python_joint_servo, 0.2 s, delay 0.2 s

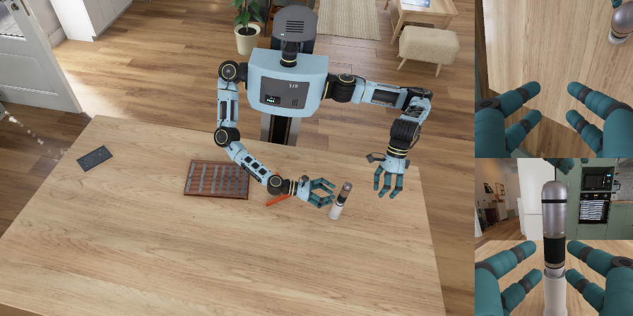R joints 42 0 -67 66 135 -34 -8, 435 255 145, -2 100 0, 100 2 0, 32, tips 18 -26 129, 19 22 129, -19 21 128, -19 -22 129. L joints 92 89 -75 115 85 -81 34, 479 404 285, 46 0 -89, -88 -14 -46, 28, tips 19 22 131, 19 -22 131, -19 -22 131, -19 22 131. Torso joints 659. Base. Camera 1154 47 1166, -62 -15 -77, -22 97 -1
right.servo_j([0.727, 0.005, -1.176, 1.150, 2.360, -0.588, -0.146])
right.gripper.move(0.032)
right.move_thumb(0.018, -0.026, 0.129)
right.move_index(0.019, 0.022, 0.129)
right.move_middle(-0.019, 0.021, 0.128)
right.move_ring(-0.019, -0.022, 0.129)
left.servo_j([1.609, 1.555, -1.303, 2.011, 1.482, -1.412, 0.600])
left.gripper.move(0.028)
left.move_thumb(0.019, 0.022, 0.131)
left.move_index(0.019, -0.022, 0.131)
left.move_middle(-0.019, -0.022, 0.131)
left.move_ring(-0.019, 0.022, 0.131)
torso.move(0.659)
base.move(0.000, 0.000, 0.000)

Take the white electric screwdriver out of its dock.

right.servo_j([0.742, -0.125, -1.164, 1.006, 2.344, -0.591, -0.174])
right.gripper.move(0.042)
right.move_thumb(0.018, -0.028, 0.131)
right.move_index(0.019, 0.028, 0.131)
right.move_middle(-0.019, 0.028, 0.131)
right.move_ring(-0.019, -0.028, 0.131)
left.servo_j([1.609, 1.554, -1.303, 2.012, 1.482, -1.413, 0.601])
left.gripper.move(0.029)
left.move_index(0.019, -0.023, 0.131)
left.move_ring(-0.019, 0.022, 0.132)
